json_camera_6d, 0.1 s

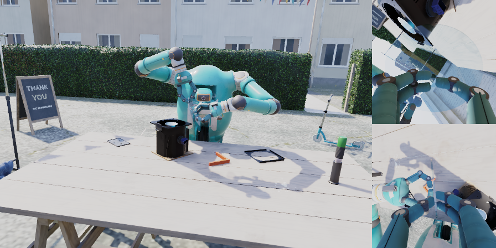R 19 -123 1318, 30 93 21, -94 24 25, 0, tips 0 -5 142, 12 9 145, -12 10 145. L 43 -44 1336, -94 26 21, 4 72 -70, 5, tips 0 10 126, 12 -12 128, -12 -12 128. Base. Camera 587, 3 -97 -26
{"right": {"position": [0.019, -0.123, 1.318], "rotation": [-0.178, 0.270, -0.946, -0.939, 0.242, 0.245], "gripper": 0.000, "thumb": [0.000, -0.005, 0.142], "index": [0.012, 0.009, 0.145], "middle": [-0.012, 0.010, 0.145]}, "left": {"position": [0.043, -0.044, 1.336], "rotation": [0.332, 0.646, 0.687, 0.044, 0.717, -0.696], "gripper": 0.005, "thumb": [0.000, 0.010, 0.126], "index": [0.012, -0.012, 0.128], "middle": [-0.012, -0.012, 0.128]}, "base": [0.000, 0.000, 0.000]}

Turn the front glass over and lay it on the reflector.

{"right": {"position": [0.019, -0.123, 1.318], "rotation": [-0.178, 0.269, -0.947, -0.938, 0.244, 0.246], "gripper": 0.000, "thumb": [0.000, 0.010, 0.133], "index": [0.012, -0.006, 0.138], "middle": [-0.012, -0.003, 0.140]}, "left": {"position": [0.042, -0.044, 1.336], "rotation": [0.332, 0.647, 0.687, 0.044, 0.717, -0.696], "gripper": 0.001, "thumb": [0.000, 0.008, 0.126], "index": [0.012, -0.011, 0.127], "middle": [-0.012, -0.010, 0.128]}, "base": [0.000, 0.000, 0.000]}
